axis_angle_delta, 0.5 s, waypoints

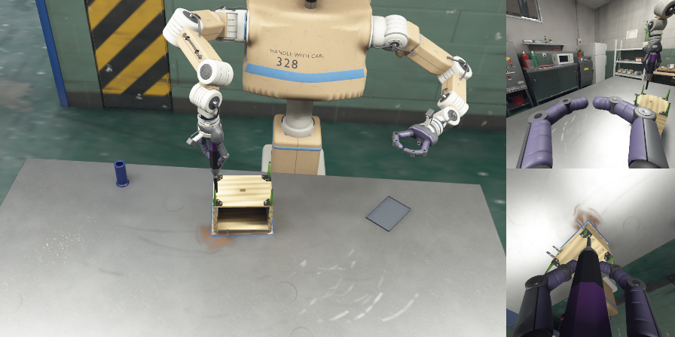R 450 -275 316, -9 7 -99, -65 -76 1, 27, tips 0 -26 146, 0 18 146. L 422 280 360, 71 -71 0, -71 -71 1, 5, tips 0 11 130, 0 -11 131. Base. Camera 1726 -138 1416, -75 -1 -66, -4 100 3

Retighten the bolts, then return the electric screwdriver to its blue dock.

right position: -0.1 0.0 -2.6; rotation: -0.41 0.90 -0.17 0.2; gripper: 1.2; thumb: 0.0 2.6 -1.1; index: 0.0 -3.8 -2.2
left position: 0.0 0.0 0.0; gripper: 0.5; thumb: 0.0 0.0 0.0; index: 0.0 0.0 0.0
base: 0.0 0.0 0.0
